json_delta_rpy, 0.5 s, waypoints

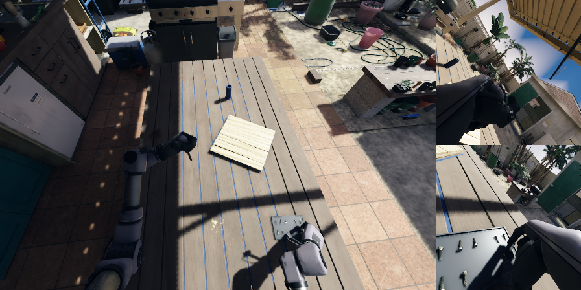R 232 -369 766, 0 1 -100, 64 -77 0, 6, tips 16 32 109, 22 61 110, 5 44 74, -11 40 66, -27 38 59. L 516 74 1069, -35 -93 13, -94 34 -8, 0, tips 36 -61 104, 21 -36 71, 5 -35 70, -11 -31 64, -26 -32 58. Base. Head 0 60. Camera 226 0 1578, 50 0 -87, 0 -100 0

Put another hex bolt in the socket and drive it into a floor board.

{"right": {"position": {"x": 0.7, "y": -0.3, "z": -5.4}, "thumb": {"thumb_x": 0.0, "thumb_y": -0.1, "thumb_z": 0.0}, "index": {"index_x": -0.2, "index_y": 0.1, "index_z": 0.0}, "middle": {"middle_x": 0.0, "middle_y": 0.1, "middle_z": -0.5}, "ring": {"ring_x": -0.2, "ring_y": -0.1, "ring_z": -0.5}, "little": {"little_x": -0.3, "little_y": 0.1, "little_z": -0.5}}, "left": {"position": {"x": 0.2, "y": -0.1, "z": 0.4}, "rotation": {"roll": 0.2, "pitch": -0.1, "yaw": 0.0}, "thumb": {"thumb_x": -0.9, "thumb_y": -2.7, "thumb_z": -1.3}, "index": {"index_x": 0.0, "index_y": -7.7, "index_z": -14.5}, "middle": {"middle_x": 1.0, "middle_y": -8.7, "middle_z": -11.6}, "ring": {"ring_x": 0.0, "ring_y": -13.0, "ring_z": -9.1}, "little": {"little_x": -1.0, "little_y": -9.0, "little_z": -9.8}}, "base": {"forward": 0.3, "left": 0.0, "turn_left": 0.0}}
